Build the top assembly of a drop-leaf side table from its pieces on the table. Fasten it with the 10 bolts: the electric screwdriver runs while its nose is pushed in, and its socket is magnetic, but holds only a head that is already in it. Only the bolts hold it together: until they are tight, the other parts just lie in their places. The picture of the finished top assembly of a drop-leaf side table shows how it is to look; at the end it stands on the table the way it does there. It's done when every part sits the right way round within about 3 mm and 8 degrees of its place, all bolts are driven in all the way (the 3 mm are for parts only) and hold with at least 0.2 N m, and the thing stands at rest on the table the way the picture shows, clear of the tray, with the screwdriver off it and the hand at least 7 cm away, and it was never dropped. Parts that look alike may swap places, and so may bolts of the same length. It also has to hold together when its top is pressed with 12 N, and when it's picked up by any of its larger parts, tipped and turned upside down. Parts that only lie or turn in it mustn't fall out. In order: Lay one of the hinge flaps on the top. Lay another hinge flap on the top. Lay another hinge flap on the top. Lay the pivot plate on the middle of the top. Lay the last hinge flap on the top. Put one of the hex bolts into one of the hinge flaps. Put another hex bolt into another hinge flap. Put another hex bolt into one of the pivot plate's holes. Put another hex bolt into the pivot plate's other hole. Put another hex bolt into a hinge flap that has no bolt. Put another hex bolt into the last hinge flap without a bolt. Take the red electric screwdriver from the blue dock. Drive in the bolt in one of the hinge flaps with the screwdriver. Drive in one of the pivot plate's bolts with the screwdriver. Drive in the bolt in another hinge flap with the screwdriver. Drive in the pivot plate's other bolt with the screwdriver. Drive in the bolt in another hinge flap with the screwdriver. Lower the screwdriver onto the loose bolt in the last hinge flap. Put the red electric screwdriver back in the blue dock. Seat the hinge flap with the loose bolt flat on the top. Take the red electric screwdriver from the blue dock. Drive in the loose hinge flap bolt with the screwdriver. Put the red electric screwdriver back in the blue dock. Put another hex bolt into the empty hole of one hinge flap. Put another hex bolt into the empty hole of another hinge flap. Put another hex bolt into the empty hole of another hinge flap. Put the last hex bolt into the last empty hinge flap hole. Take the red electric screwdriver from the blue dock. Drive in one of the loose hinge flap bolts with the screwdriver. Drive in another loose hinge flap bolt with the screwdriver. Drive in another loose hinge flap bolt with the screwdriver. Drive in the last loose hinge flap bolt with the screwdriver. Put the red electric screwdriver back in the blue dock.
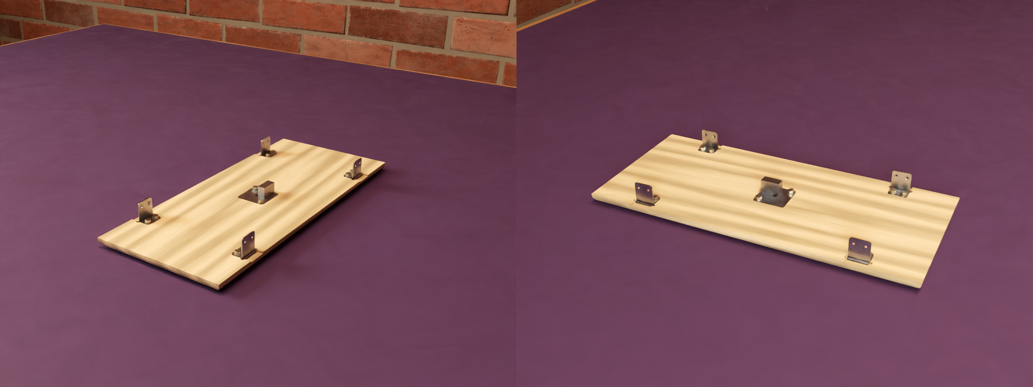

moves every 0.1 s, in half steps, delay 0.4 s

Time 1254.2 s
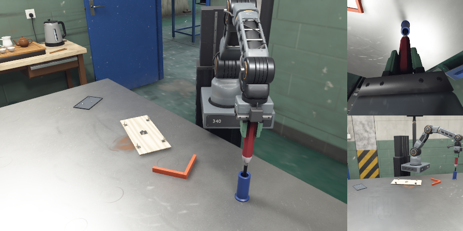C526 R554612447500600502600501499029e556536526

R500512500
R499504502
hold
hold
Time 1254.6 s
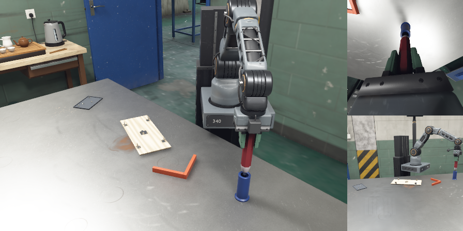C526 R554621447500600502600500499029e556537524

hold
hold
hold
hold
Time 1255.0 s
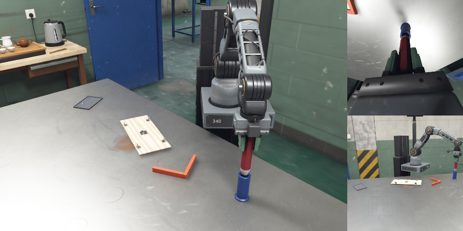C526 R554622447500600502600500499029e556538524

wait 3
R500500500
R502502501
R502504501
R500504503
R499508502
R499508502
R500508500
R500506500
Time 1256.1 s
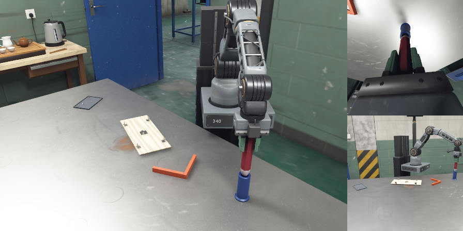C526 R554623447500600502600500499029e556538523

R502508501
R502508501
R502508501
R500498500
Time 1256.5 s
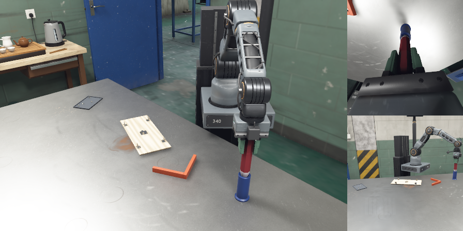C526 R554625448500600502600500499029e556538523

hold
hold
hold
hold
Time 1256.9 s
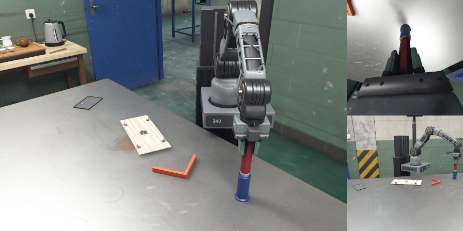C526 R554626448499600502600501499029e556538523

hold
hold
hold
hold
hold
hold
R500500500500500500521
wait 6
